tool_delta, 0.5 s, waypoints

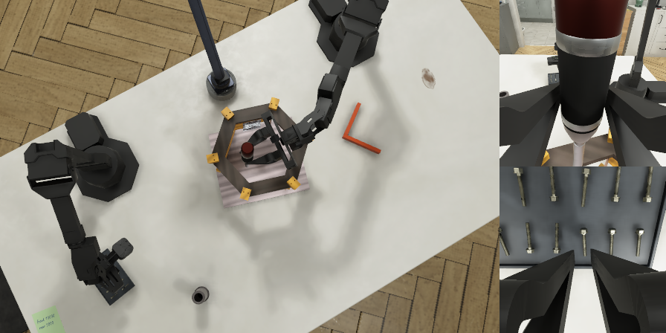R -420 1380 -60, 0 100 1, -68 0 73, 12. L -2 1060 224, -88 25 -41, -42 1 91, 30. Camera 1414, 0 98 19, 100 0 0

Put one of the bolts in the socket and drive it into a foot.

R503501519 L500500500500500500495
